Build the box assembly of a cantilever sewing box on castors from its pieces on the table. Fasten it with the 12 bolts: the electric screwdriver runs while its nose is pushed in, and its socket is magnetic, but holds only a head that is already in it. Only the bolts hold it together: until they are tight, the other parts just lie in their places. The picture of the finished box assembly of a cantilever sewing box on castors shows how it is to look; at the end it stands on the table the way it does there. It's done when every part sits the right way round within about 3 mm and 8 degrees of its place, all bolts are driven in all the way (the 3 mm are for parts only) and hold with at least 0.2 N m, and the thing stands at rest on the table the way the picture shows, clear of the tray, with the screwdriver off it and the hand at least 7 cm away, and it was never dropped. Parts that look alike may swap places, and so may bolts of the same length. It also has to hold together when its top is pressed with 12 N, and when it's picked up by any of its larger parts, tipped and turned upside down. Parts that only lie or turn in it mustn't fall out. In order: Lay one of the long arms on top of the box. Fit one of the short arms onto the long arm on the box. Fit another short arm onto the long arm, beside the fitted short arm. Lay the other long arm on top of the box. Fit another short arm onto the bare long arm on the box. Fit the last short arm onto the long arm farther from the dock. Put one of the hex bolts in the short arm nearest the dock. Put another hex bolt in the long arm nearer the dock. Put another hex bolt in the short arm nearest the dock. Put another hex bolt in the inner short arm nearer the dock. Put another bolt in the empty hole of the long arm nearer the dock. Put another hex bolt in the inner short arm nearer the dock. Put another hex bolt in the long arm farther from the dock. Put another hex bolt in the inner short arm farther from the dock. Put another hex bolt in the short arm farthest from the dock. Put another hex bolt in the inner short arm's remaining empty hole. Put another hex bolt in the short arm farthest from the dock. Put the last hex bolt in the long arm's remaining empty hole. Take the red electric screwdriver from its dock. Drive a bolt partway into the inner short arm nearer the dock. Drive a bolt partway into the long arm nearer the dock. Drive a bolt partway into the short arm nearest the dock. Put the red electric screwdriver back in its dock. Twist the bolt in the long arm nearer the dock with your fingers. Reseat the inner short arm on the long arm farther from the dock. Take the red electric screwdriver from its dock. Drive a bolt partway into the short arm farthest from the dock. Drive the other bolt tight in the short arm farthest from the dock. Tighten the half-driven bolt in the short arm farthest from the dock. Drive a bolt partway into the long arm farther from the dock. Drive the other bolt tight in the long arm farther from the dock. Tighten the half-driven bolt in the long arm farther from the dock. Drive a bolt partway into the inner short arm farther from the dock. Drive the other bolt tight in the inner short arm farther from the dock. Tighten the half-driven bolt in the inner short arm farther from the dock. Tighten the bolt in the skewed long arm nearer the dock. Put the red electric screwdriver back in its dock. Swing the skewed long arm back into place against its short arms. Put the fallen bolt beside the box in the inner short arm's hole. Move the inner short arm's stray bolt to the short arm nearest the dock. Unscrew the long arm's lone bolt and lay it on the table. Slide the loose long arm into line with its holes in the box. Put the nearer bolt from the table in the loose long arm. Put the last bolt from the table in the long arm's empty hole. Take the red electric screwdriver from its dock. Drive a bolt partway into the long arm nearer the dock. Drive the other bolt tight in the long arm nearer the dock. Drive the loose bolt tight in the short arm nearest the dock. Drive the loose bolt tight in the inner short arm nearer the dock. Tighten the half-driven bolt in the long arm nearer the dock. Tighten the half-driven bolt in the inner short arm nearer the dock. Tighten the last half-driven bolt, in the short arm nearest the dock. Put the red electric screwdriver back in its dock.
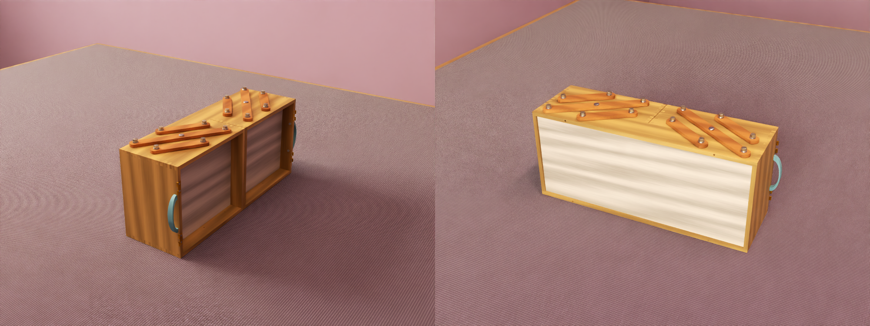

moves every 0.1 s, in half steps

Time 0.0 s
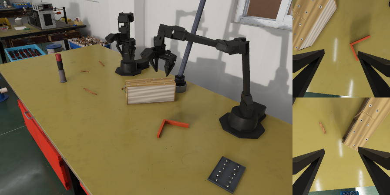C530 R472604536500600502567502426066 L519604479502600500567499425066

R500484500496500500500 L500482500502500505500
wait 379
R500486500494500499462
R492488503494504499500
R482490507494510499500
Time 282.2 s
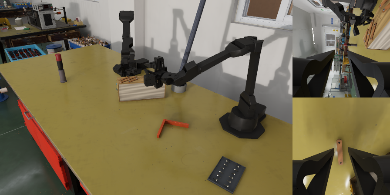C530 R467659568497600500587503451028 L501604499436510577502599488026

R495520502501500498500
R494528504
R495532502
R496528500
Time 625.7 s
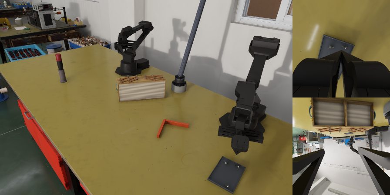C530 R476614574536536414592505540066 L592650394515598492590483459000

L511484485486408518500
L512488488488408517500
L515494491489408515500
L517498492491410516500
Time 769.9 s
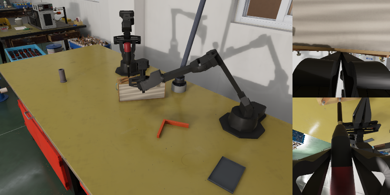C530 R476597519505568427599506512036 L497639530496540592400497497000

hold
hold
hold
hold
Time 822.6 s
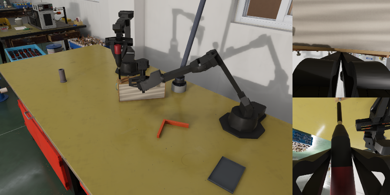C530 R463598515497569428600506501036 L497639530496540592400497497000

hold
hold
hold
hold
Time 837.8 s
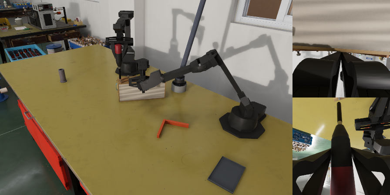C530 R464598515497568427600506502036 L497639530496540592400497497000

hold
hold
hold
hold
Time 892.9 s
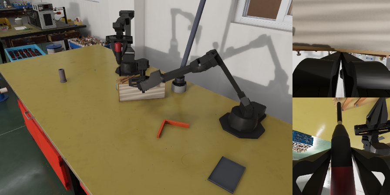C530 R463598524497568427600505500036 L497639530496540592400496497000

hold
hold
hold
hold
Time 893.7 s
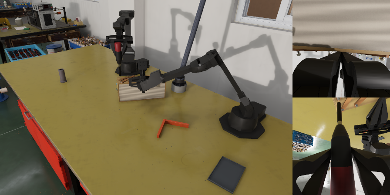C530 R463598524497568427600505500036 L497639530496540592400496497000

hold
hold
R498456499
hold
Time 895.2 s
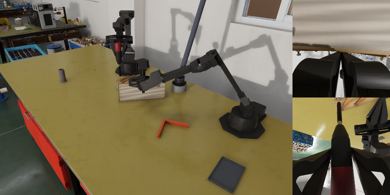C530 R463598524497568427600505500036 L497639530496540592400496497000

hold
hold
hold
hold
hold
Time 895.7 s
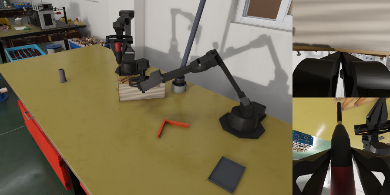C530 R463598524497568427600505500036 L497639530496540592400496497000

hold
hold
hold
hold
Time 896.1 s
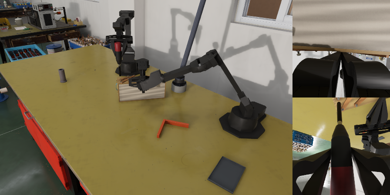C530 R463598524497568427600505500036 L497639530496540592400496497000

hold
hold
hold
hold
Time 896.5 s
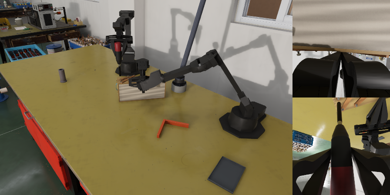C530 R463598524497568427600505500036 L497639530496540592400496497000

hold
hold
hold
hold
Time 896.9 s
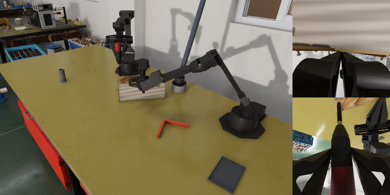C530 R463598524497568427600505500036 L497639530496540592400496497000

hold
hold
hold
hold
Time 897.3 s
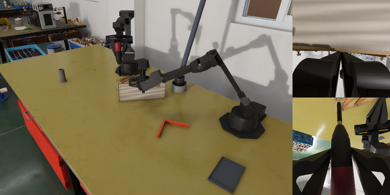C530 R463598524497568427600505500036 L497639530496540592400496497000

hold
hold
hold
hold
hold
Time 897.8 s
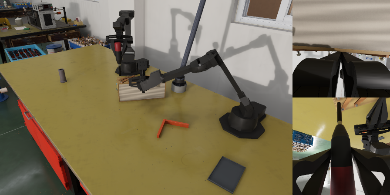C530 R463598524497568427600505500036 L497639530496540592400496497000

hold
hold
hold
hold
hold
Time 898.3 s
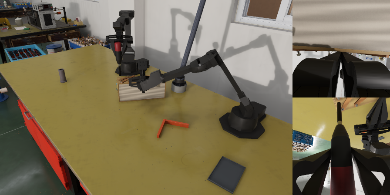C530 R463598524497568427600505500036 L497639530496540592400496497000

hold
hold
hold
hold
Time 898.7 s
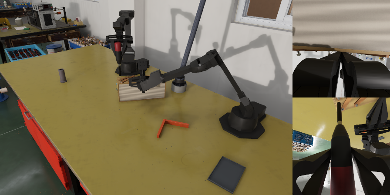C530 R463598524497568427600505500036 L497639530496540592400496497000

hold
hold
hold
hold
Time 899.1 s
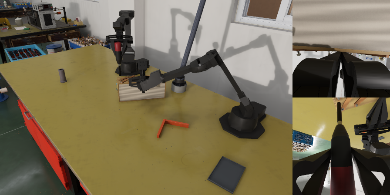C530 R463598524497568427600505500036 L497639530496540592400496497000

hold
hold
hold
hold
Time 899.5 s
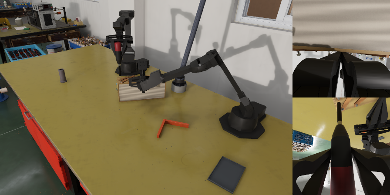C530 R463598524497568427600505500036 L497639530496540592400496497000

hold
hold
hold
hold
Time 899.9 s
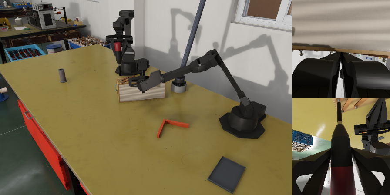C530 R463598524497568427600505500036 L497639530495540592400496497000

hold
hold
hold
hold
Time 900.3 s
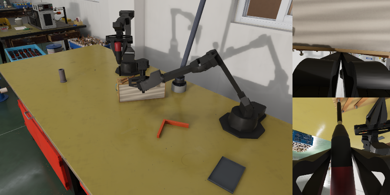C530 R463598524497568427600505500036 L497639530495540592400496497000

hold
hold
hold
hold
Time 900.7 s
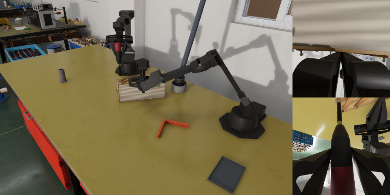C530 R463598524497568427600505500036 L497639530495540592400496497000

hold
hold
hold
hold
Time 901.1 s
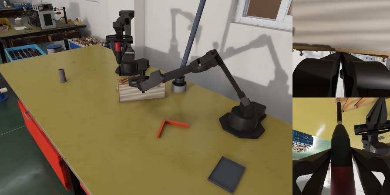C530 R463598524497568427600505500036 L497639530495540592400496497000

hold
hold
hold
hold
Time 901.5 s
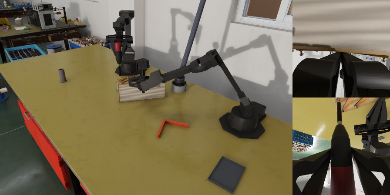C530 R463597524497568427600505500036 L497639530495540592400496497000

hold
hold
hold
hold
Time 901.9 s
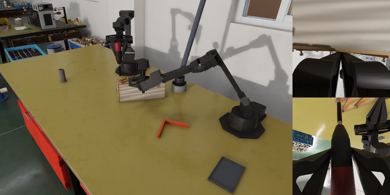C530 R463597524497568427600505500036 L497639530495540592400496497000

hold
hold
hold
hold
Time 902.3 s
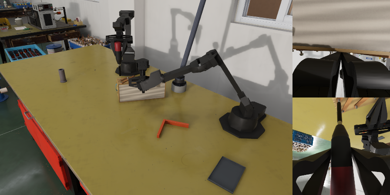C530 R463597524497568427600505500036 L497639530495540592400496497000

hold
hold
hold
hold
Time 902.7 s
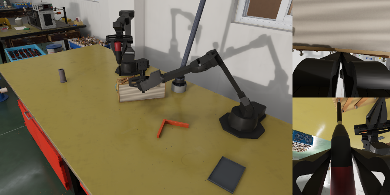C530 R463597524497568427600505500036 L497639530495540592400496497000

hold
hold
hold
hold
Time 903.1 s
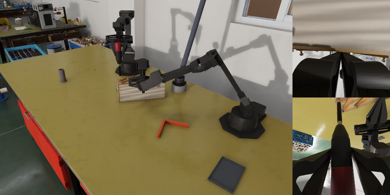C530 R463597524497568427600505500036 L497639530495540592400496497000

hold
hold
hold
hold
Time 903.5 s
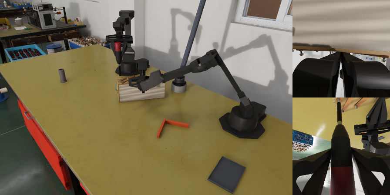C530 R463597524497568427600505500036 L497639530495540592400496497000

hold
hold
hold
hold
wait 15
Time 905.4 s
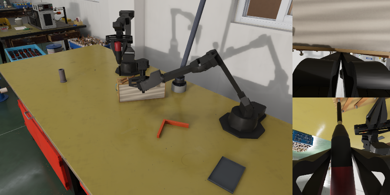C530 R463597524497568427600505500036 L497639530495540592400496497000

hold
hold
hold
hold
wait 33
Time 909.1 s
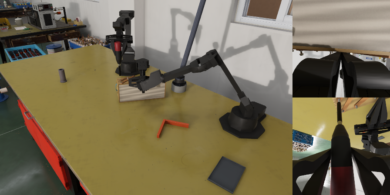C530 R463597524497568427600505500036 L497639530495540592400496497000

hold
hold
hold
hold
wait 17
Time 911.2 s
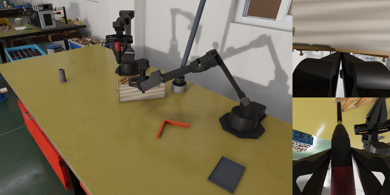C530 R463597524497568427600505500036 L497639530495540592400496497000

hold
hold
hold
hold
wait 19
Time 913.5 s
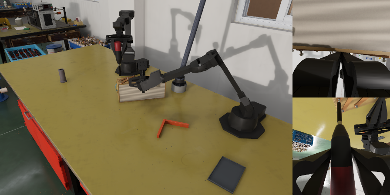C530 R463597524497568427600505500036 L497639530495540592400496497000

hold
hold
hold
hold
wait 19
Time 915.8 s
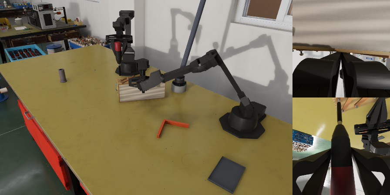C530 R463597524497568427600505500036 L497639530495540592400496497000

hold
hold
hold
hold
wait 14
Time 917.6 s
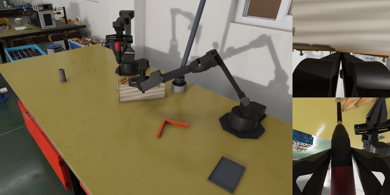C530 R463597524497568427600505500036 L497639530495540592400496497000

hold
hold
hold
hold
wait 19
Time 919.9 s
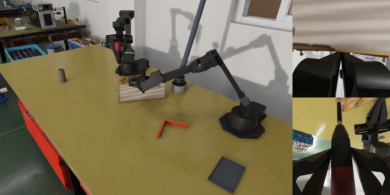C530 R463597524497568427600505500036 L497639530495540592400496497000

hold
hold
hold
hold
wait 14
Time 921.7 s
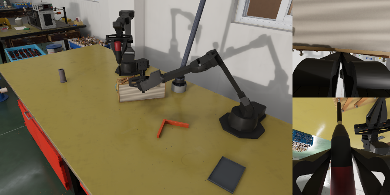C530 R463597524497568427600505500036 L497639530495540592400496497000

hold
hold
hold
hold
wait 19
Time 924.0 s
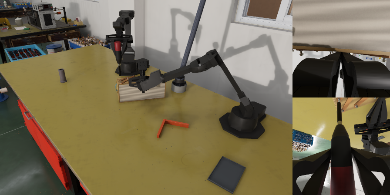C530 R463597524497568427600505500036 L497639530495540592400496497000

hold
hold
hold
hold
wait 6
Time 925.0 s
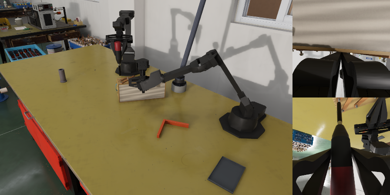C530 R463597524497568427600505500036 L497639530495540592400496497000

hold
hold
hold
hold
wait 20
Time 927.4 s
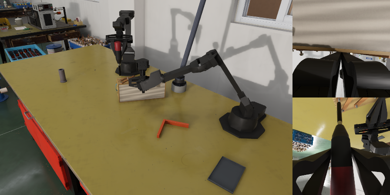C530 R463597524497568427600505500036 L497639530495540592400496497000

hold
hold
hold
hold
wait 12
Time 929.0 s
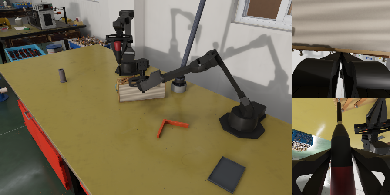C530 R463597524497568427600505500036 L497639530495540592400496497000

hold
hold
hold
hold
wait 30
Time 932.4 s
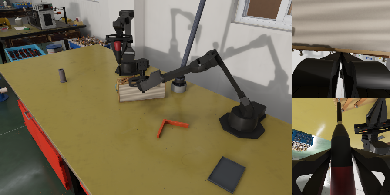C530 R463597524497568426600505500036 L497639530495540592400496497000

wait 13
R498460499
R496446500487502501500
R488434501
R477428507485508500500
R461428518487512501500
